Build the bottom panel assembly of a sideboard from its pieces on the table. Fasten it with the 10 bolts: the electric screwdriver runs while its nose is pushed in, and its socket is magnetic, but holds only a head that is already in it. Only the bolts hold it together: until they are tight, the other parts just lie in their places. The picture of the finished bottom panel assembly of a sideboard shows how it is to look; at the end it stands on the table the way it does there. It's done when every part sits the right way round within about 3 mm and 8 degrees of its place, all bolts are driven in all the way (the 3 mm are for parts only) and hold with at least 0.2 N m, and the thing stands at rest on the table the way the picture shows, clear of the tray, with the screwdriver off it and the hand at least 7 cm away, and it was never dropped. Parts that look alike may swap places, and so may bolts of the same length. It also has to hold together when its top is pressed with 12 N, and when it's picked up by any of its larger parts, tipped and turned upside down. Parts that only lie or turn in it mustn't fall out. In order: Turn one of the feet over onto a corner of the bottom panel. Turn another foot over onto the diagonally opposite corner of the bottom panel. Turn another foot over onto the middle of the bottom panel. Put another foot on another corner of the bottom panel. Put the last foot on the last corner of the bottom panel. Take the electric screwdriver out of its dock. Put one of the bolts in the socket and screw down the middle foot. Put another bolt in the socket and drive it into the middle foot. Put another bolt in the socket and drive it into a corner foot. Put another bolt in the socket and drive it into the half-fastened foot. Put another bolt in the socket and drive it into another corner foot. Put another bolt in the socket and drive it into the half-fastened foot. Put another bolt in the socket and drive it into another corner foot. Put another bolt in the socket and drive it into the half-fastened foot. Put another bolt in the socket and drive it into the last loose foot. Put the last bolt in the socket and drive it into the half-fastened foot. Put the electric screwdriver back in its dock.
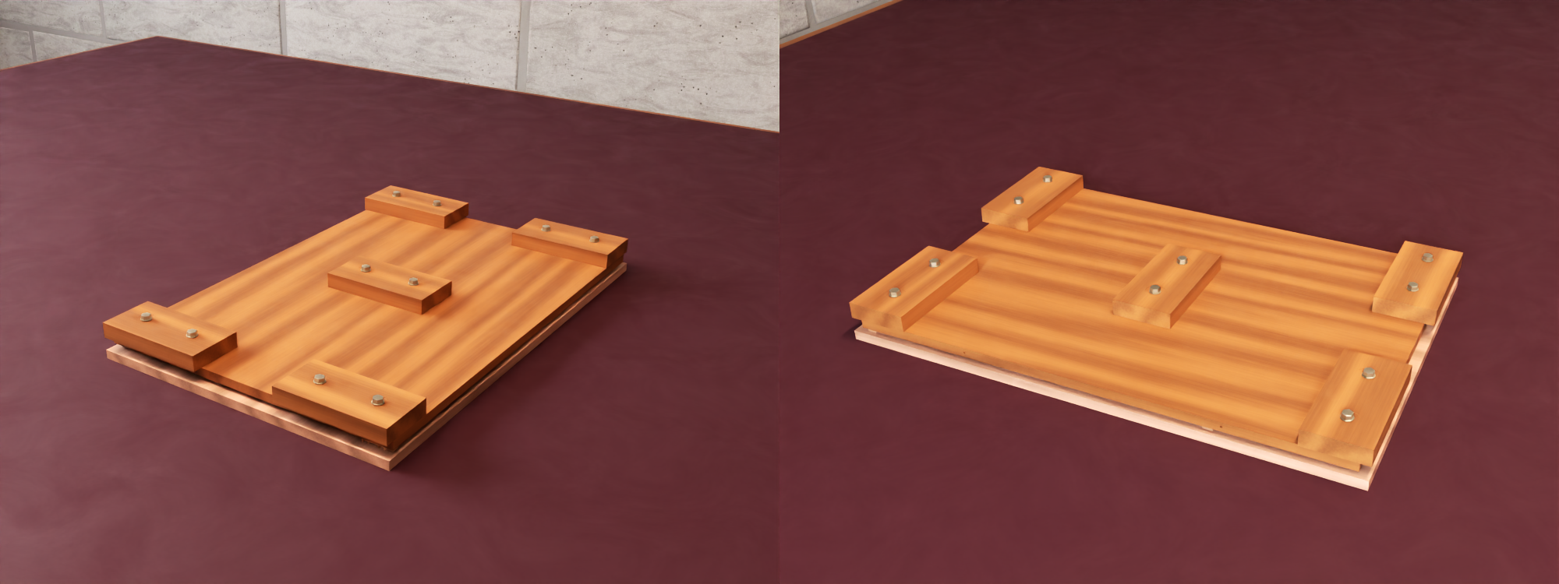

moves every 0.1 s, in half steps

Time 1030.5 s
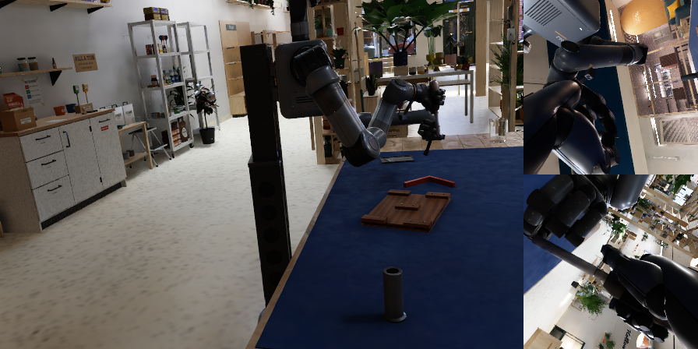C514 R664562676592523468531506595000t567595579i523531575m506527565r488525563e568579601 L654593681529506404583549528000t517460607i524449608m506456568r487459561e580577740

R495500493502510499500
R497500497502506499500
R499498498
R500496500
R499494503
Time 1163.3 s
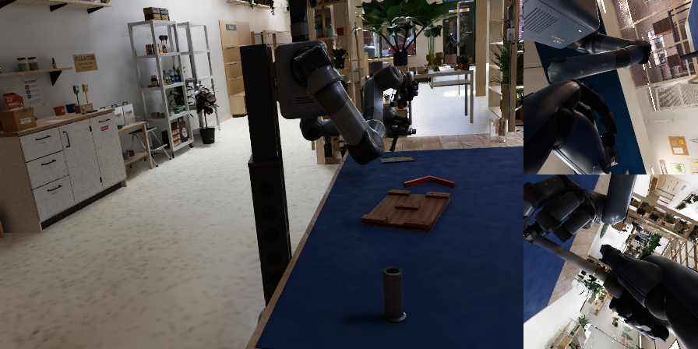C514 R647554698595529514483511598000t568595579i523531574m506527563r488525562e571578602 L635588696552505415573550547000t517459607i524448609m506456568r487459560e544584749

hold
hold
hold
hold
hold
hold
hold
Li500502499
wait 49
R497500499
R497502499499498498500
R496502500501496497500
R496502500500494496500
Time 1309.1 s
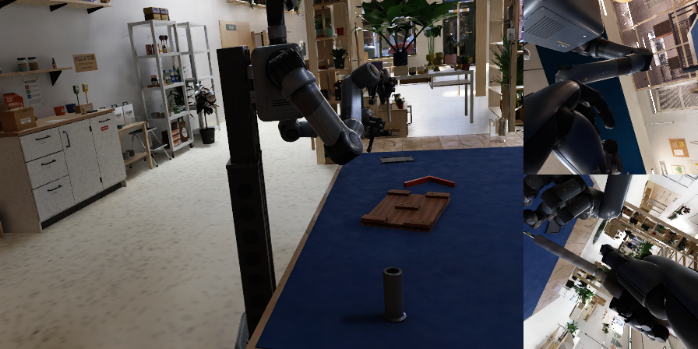C514 R626548700595525520477511597000t568595579i523531574m506527563r488525561e555576601 L612588703552505415573550547005t517469608i525439609m506456575r487460567e521584753

hold
hold
hold
hold
hold
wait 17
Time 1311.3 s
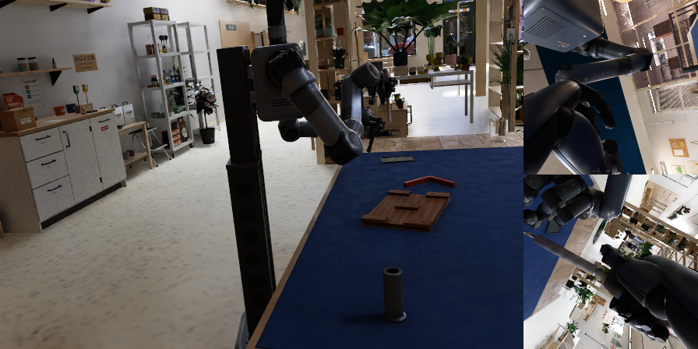C514 R626548700595525520477511597000t568595579i523531574m506527563r488525561e555576601 L612588703552505415573550547005t517469608i525439609m506456575r487460567e521584753

hold
hold
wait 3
Lt500499500i500501500
R502500495501502502500 L500500500501500502500t500495500i499505500
R508504486500506504500 L499502503502500506500
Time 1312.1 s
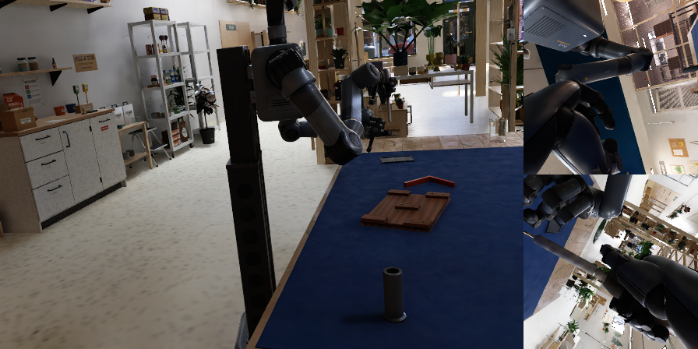C514 R627548700595526519478510597000t568595579i523531574m506527563r488525561e554576601 L612588704552506415572551548001t517466608i525441609m506456575r487460567e521583753

R515512466498514507500 L501502508508500514500t501499499i500501499
R522518446499522509500 L504502516510502522500t501493497i499506497m500500498r500500498
R529524429498528511500 L505504519513502527500t502487493i499511493m500500497r500500497
R533532419499534515500 L508504521514502531500t503483491i499515491r500500497
R534534414499536515500e470514499 L507504519517502532500t499504502i500496503m500501500r500500499
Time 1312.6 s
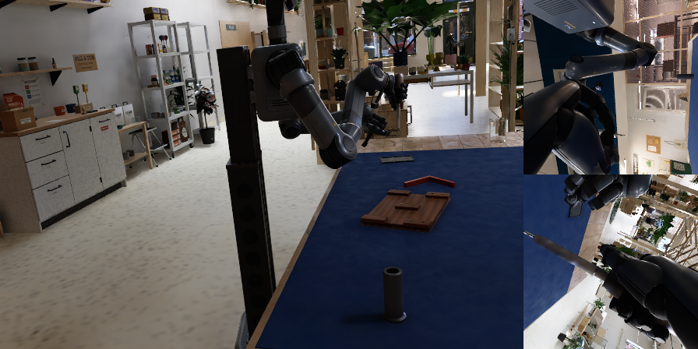C514 R634555682593535496501510599000t568595579i523531574m506527563r488525561e549578599 L613590708547527416560561552000t518458604i524448606m506456572r487460564e522581758

R527534415499536513500 L509506518517502534500m500500503r500500503
R519534416499536513500 L510506520515502535500t500505503
R511534417498538511500 L510506520515502535500
R502534416498538511500 L510506520517502534500
R491536416497538510500 L508506521517502534500
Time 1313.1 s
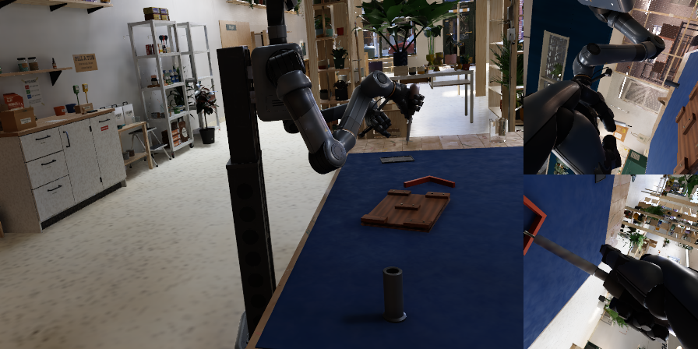C514 R638565658582545465532513594000t568595579i523531574m506527563r488525561e541581597 L615592714532553421540568561000t517463607i525444609m506456575r487460567e526577766

R481536415497538508500 L508506521515502535500
R472536414496538506500 L510506520515502535500
R461536414496538506500e436512495 L510506520517502534500e530476529
R453536415495536504500 L510506520517504532500
R447534417494534502500 L510506520517502532500
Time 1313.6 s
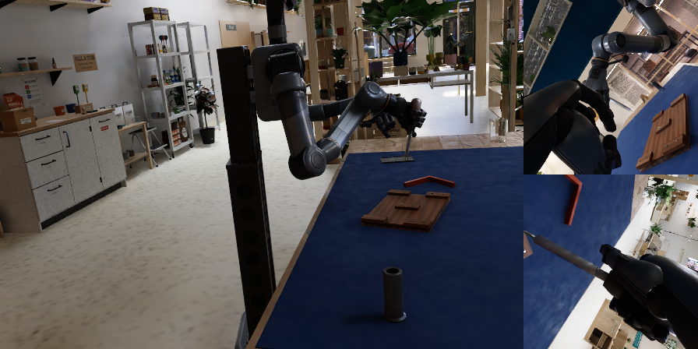C514 R628575634565546439560518578000t568595579i523531574m506527563r488525561e525584595 L617594719510570429519568571000t517463607i525444609m506456575r487460567e534571773

R445534418494532500500 L508508521515502535500
R440532422494532496500 L508506521515502535500
R434530429494530496500 L510506522517500534500
R427530433494526496500 L509506522518498531500
R427528438493524494500 L508508521518496531500
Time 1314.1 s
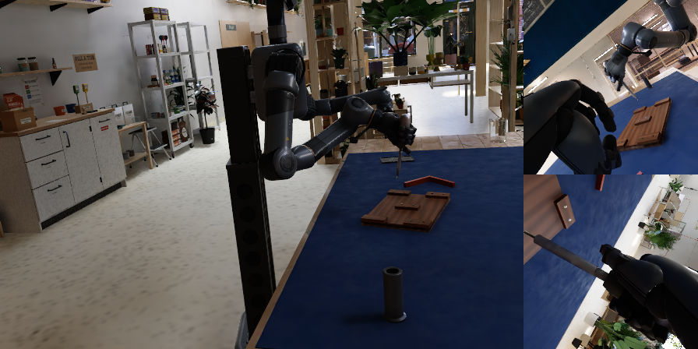C514 R611584613548540422579519558000t568595579i523531574m506527563r488525561e503581589 L619597725485579441498560580000t517463607i525444609m506456575r487460567e542566777

R418530443493520492500 L507508519518492531500
R409530451495518491500 L507508519520490529500
R404528457495516491500 L507510519521488528500
R406522461495514491500 L509510518521486526500
R416524464495512491500r500504493 L509510518521484526500
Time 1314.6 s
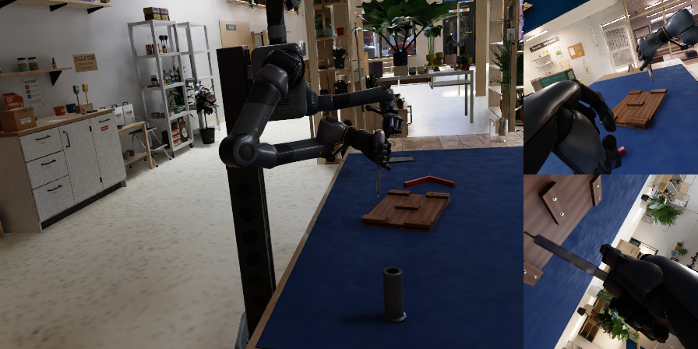C514 R586590600539533414588514545000t568595579i523531574m506527563r488525561e476567584 L621599731468582453475540588000t517463607i525444609m506456575r487460567e546562779

R427528466495510493500 L509510518521484528500
R444536472496508495500 L510512520521484528500
R465540481499508496500 L508512521521486526500
R483536489 L508512521521486526500
R496528495500502500500 L510512522521484528500
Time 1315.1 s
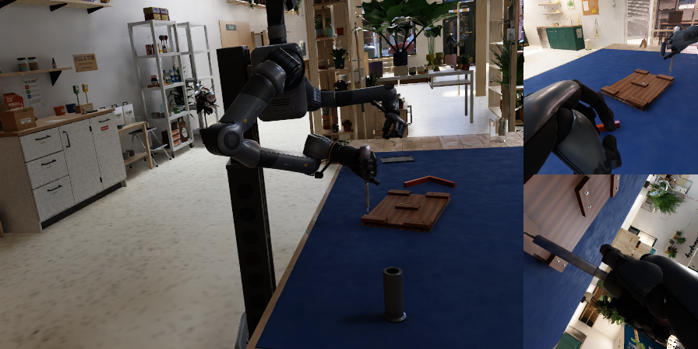C514 R575600594535529411591511540000t568595579i523531574m506527563r488525561e466557581 L622602736452580463455514588000t517463607i525444609m506456575r487460567e549558781

R501516497 L510510522521484528500e520480507
R500508500 L509510522521486526500
L508510521521486526500
R501500502 L507512519521484528500
R500500500502500499500 L506514521521484528500
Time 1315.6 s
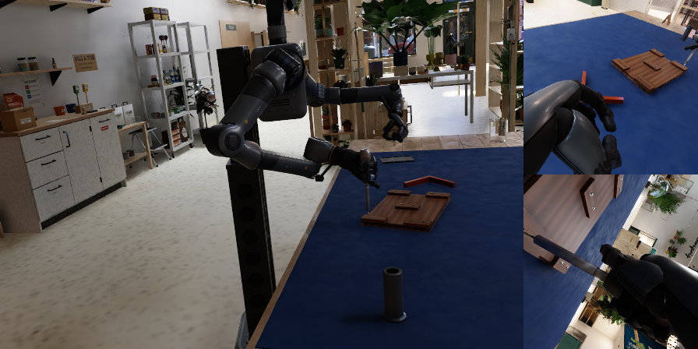C514 R576602594535529411591511539000t568595579i523531574m506527563r488525561e467558581 L624605742436571470443483580000t517463607i525444609m506456575r487460567e555554782

R500500500 L506514521521486526500
R500498500 L507512523520484524500
L507510523522482524500
L507510523523480521500
L507512523522478517500
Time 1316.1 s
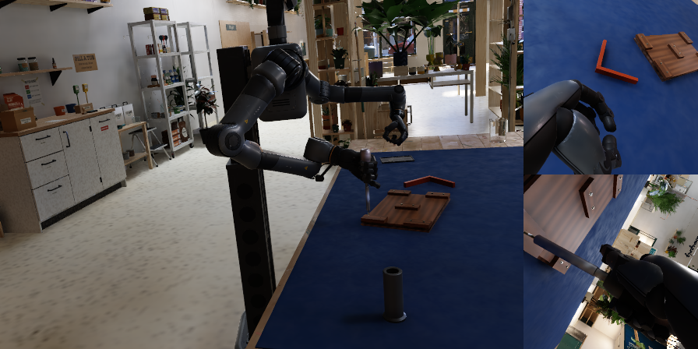C514 R576602594535529411591511539000t568595579i523531574m506527563r488525561e467558581 L626608748426561471438455564000t517463607i525444609m506456575r487460567e559551781

L506508515515484511500
L503504507
hold
hold
hold
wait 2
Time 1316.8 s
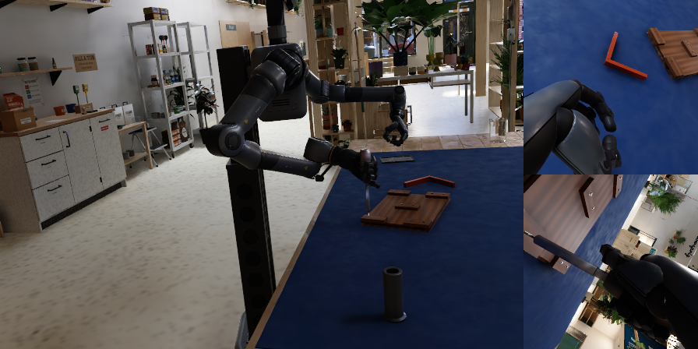C514 R576602594535529411591511539000t568595579i523531574m506527563r488525561e467558581 L627609750426560470436450559000t517463607i525444609m506456575r487460567e560551781

hold
L501500504506494504500
L502502512517482511500
L505506519522474513500
L506510521524474512500
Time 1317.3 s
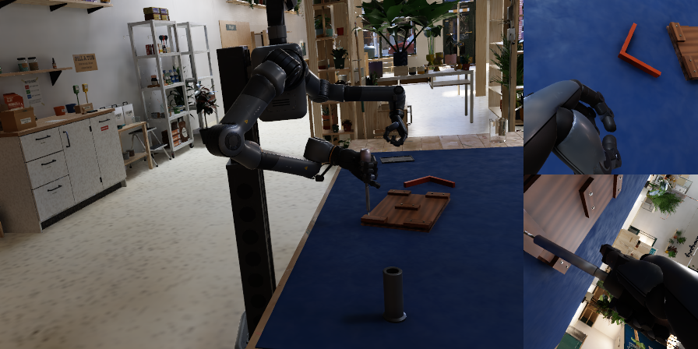C514 R576602594535529411591511539000t568595579i523531574m506527563r488525561e467558581 L627610752425558467434439543000t517463607i525444609m506456575r487460567e559549782

L507510523524474512500
R500498500 L507510523524472512500
L507510523524472512500
L507512523523474510500
L506512521523474510500
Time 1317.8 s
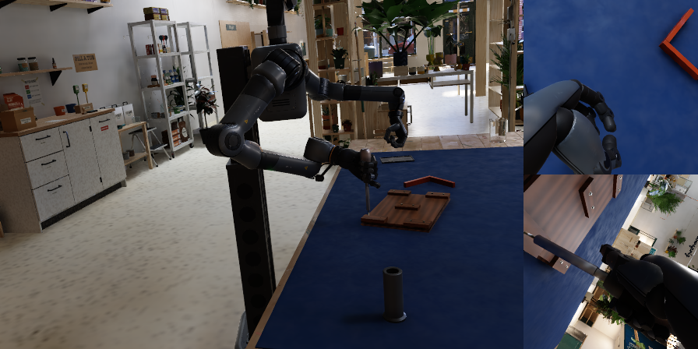C514 R576601594535529411591511539000t568595579i523531574m506527563r488525561e467558581 L629614758428557461435425512000t517463607i525444609m506456575r487460567e559548783

L506510521524472512500
L504508522524472512500
L502508523524474512500
L502508523526474512500
L505508524526474512500
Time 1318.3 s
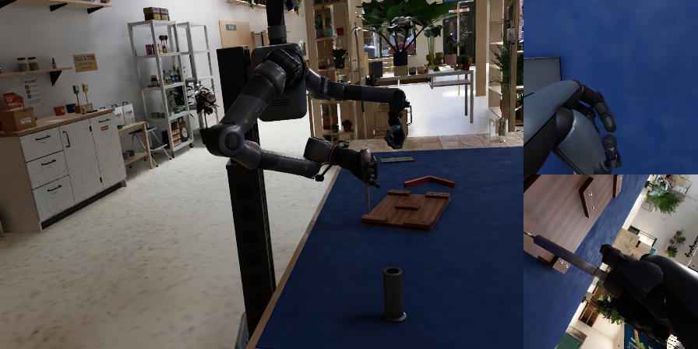C514 R576601594535529411591511539000t568595579i523531574m506527563r488525561e467558581 L630616764431558456446419478000t517463607i525444609m506456575r487460567e560546784

L505508524523472510500
L504508522523472510500
L504510522523472509500
L504510522523474504500e503492503
L504510522523472500500
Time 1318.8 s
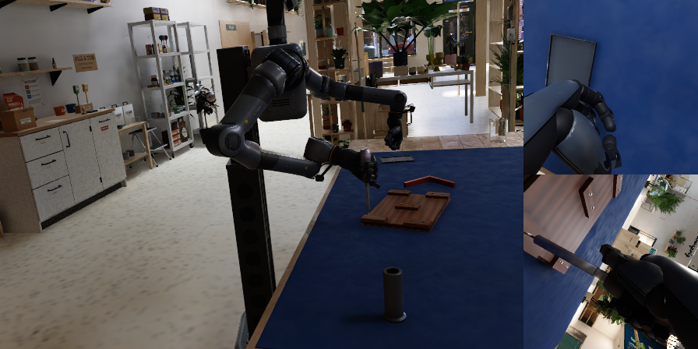C514 R576601594535529411591511539000t568595579i523531574m506527563r488525561e467558581 L632619771439563452461423449000t517463607i525444609m506456575r487460567e562545783

L505506524525472497500
L502508523522472496500
L502508521523472493500
L502508521522470491500
L503506520522470491500
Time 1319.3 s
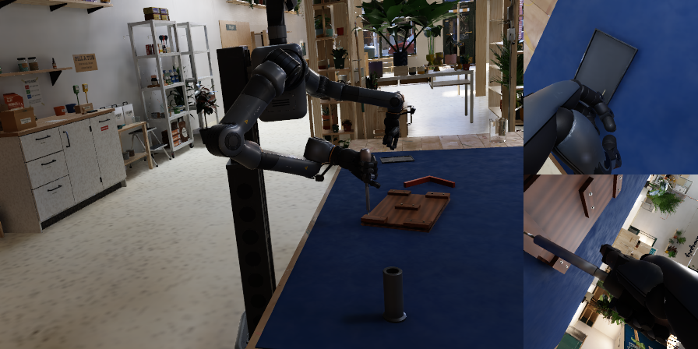C514 R576601594535529411591511539000t568595579i523531574m506527563r488525561e467558581 L633621777456576452476439425000t517463607i525444609m506456575r487460567e559544785

L503506520522472491500
L503508518524472491500
L501510519524472491500
L500512522523472493500
L502510521523470493500
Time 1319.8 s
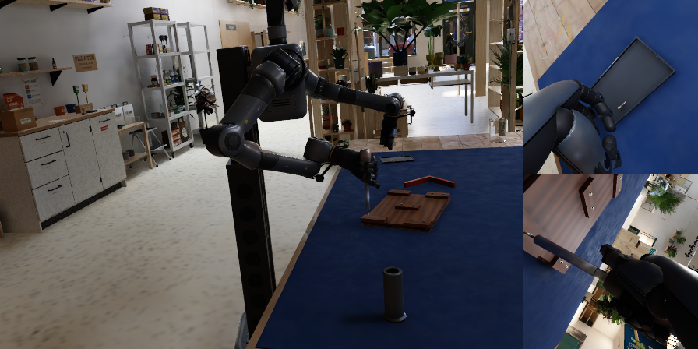C514 R576601594535529411591511539000t568595579i523531574m506527563r488525561e467558581 L634624783474588461494458409000t517463607i525444609m506456575r487460567e556545786

L503508518522470491500
L505508518524472491500
L505510518524472491500
L505508518522472491500
L503508518522472491500
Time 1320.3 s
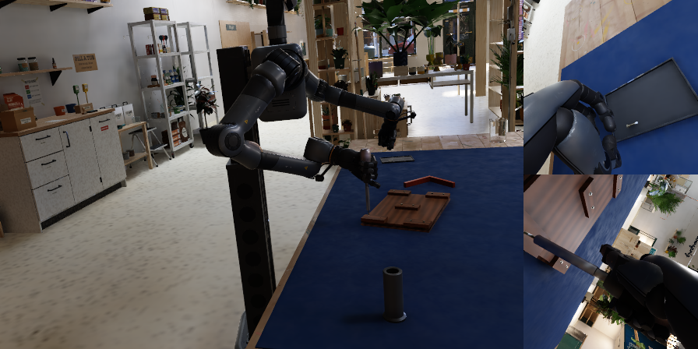C514 R576601594535529411591511539000t568595579i523531574m506527563r488525561e467558581 L636627788490597476518478404000t517463607i525444609m506456575r487460567e557548784

L503512518523472493500
L502516516521476494500
L502520512515480494500
L501522508511486496500
L500520506507492497500
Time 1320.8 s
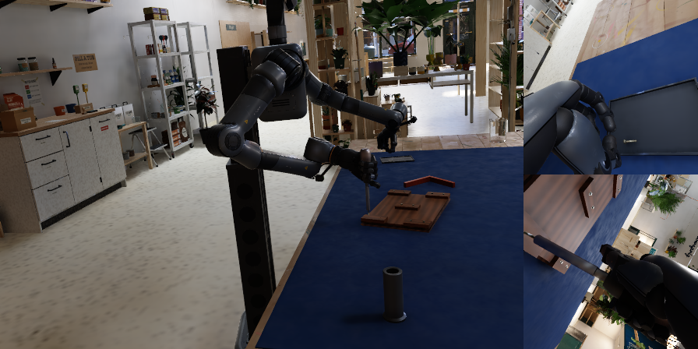C514 R576601594535529411591511539000t568595579i523531574m506527563r488525561e467558581 L637632792498599490535492407000t517463607i525444609m506456575r487460567e560552780

L501516502504496499500
L501510502
hold
hold
hold
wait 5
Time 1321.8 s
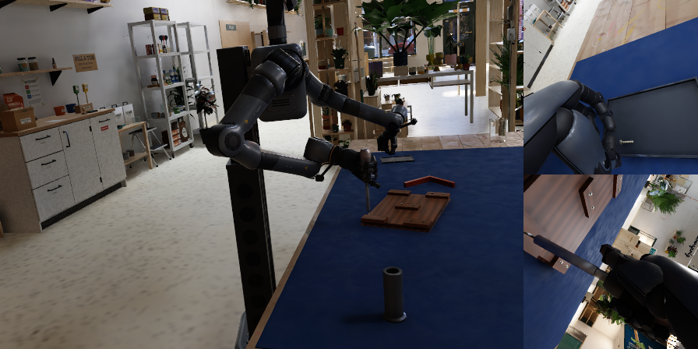C514 R576601594535529411591511539000t568595579i523531574m506527563r488525561e467558581 L637633793498600491536492407000t517463607i525444609m506456575r487460567e560554779

hold
hold
hold
hold
hold
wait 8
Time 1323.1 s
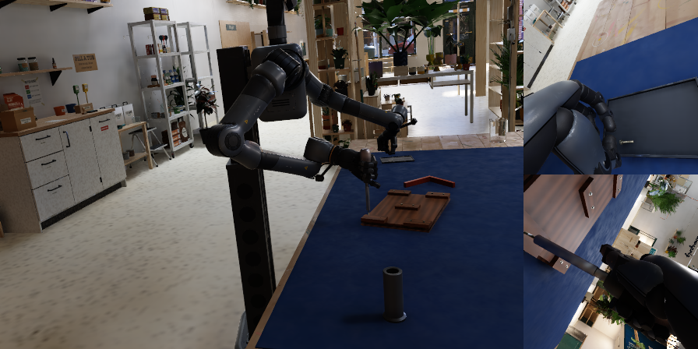C514 R576601594535529411591511539000t568595579i523531574m506527563r488525561e467558581 L637633793498600491536492407000t517463607i525444609m506456575r487460567e560554779

hold
hold
hold
hold
hold
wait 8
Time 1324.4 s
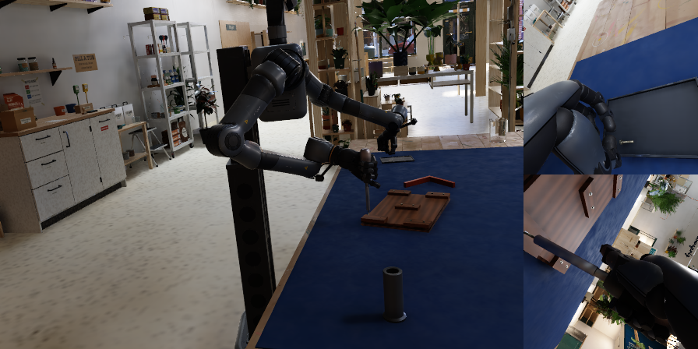C514 R576601594535529411591511539000t568595579i523531574m506527563r488525561e467558581 L637633793498600491536492407000t517463607i525444609m506456575r487460567e560554779

hold
hold
hold
hold
hold
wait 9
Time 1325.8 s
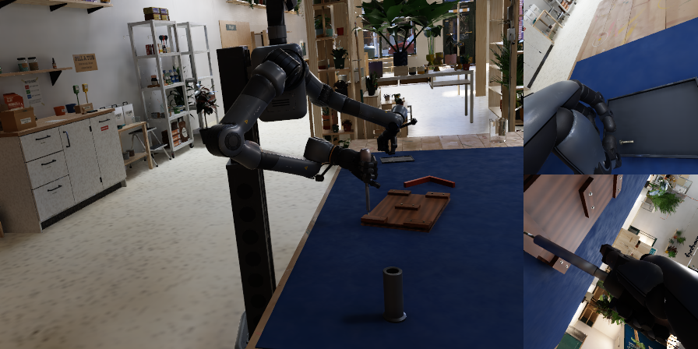C514 R576601594535529411591511539000t568595579i523531574m506527563r488525561e467558581 L637633793498600491536492407000t517463607i525444609m506456575r487460567e560554779

hold
hold
hold
hold
hold
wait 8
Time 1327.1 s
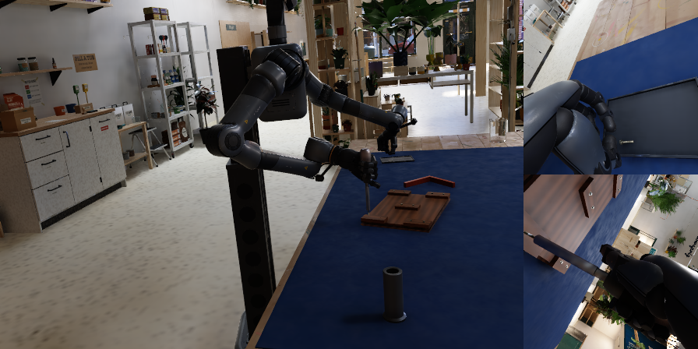C514 R576601594535529411591511539000t568595579i523531574m506527563r488525561e467558581 L637633793498600491536492407000t517463607i525444609m506456575r487460567e560554779

hold
hold
hold
hold
hold
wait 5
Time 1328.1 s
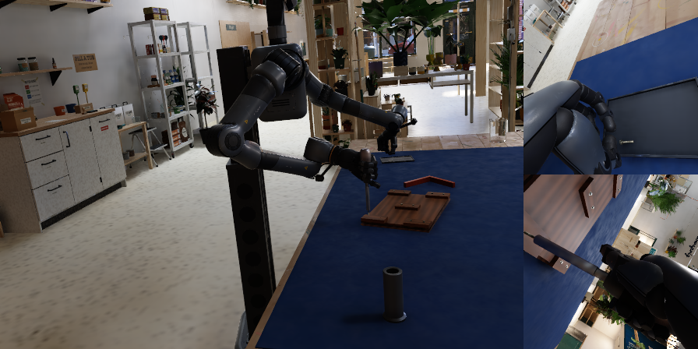C514 R576601594535529411591511539000t568595579i523531574m506527563r488525561e467558581 L637633793498600491536492407000t517463607i525444609m506456575r487460567e560554779

R499500503
R499502503
R499502503
R498502501
R500502500
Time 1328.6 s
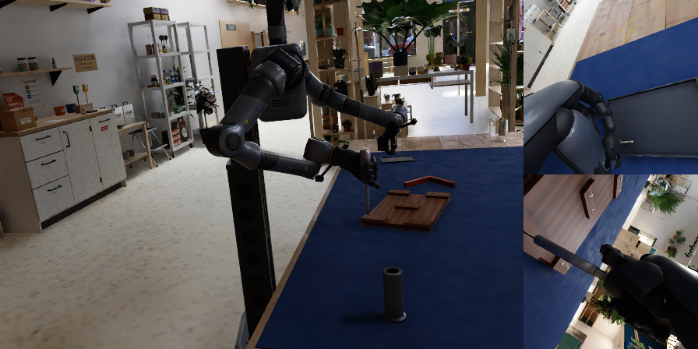C514 R576602595535529411591511539000t568595579i523531574m506527563r488525561e467558581 L637633793498600491536492407000t517463607i525444609m506456575r487460567e560554779

R500502500
hold
R500500500
hold
R500500500
R498500501
R498500501
R498502501
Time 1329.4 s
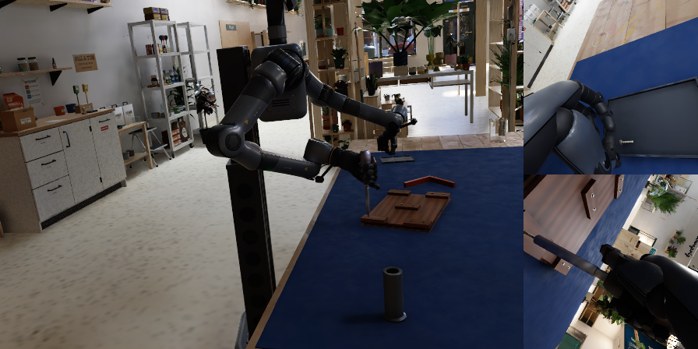C514 R576603595535529411591511539000t568595579i523531574m506527563r488525561e467558581 L637633793498600491536492407000t517463607i525444609m506456575r487460567e560554779

R500506500
R500508500
R500508500
R498506501
R498506501
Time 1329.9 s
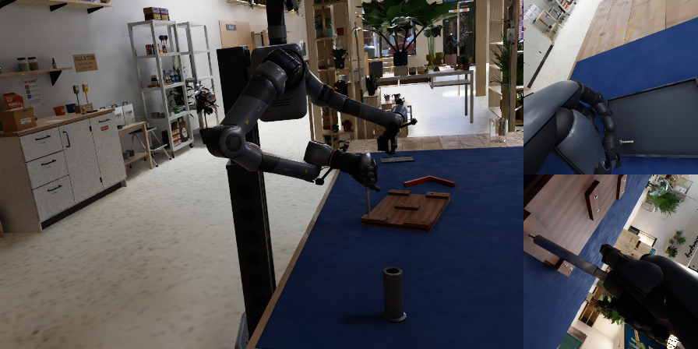C514 R576605594535529411591511539000t568595579i523531574m506527563r488525561e467559581 L637633793498600491536492407000t517463607i525444609m506456575r487460567e560554779

R500506500
R500504500
R500504500
R500498500
hold
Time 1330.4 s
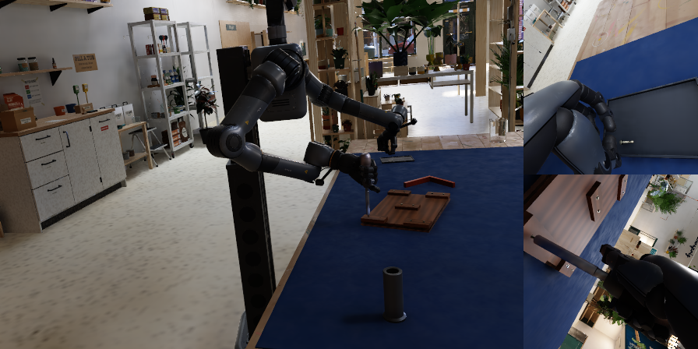C514 R576605594535530411591511540000t568595579i523531574m506527563r488525561e468559581 L637633793498600491536492407000t517463607i525444609m506456575r487460567e560554779

hold
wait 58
R500500500
R498504501
R498506501
R500508500
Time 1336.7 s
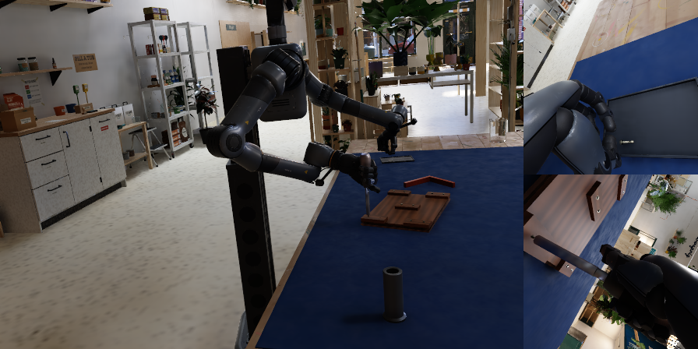C514 R575605594535529411591511540000t568595579i523531574m506527563r488525561e468559582 L637633793498600491536492407000t517463607i525444609m506456575r487460567e560554779

R500508500
hold
hold
R500506500
hold
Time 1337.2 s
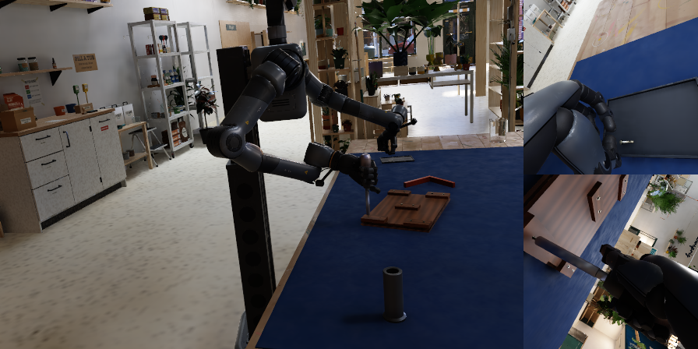C514 R576606594535530411591511540000t568595579i523531574m506527563r488525561e468559582 L637633793498600491536492407000t517463607i525444609m506456575r487460567e561554779

hold
hold
Re491502516
R498506501
hold
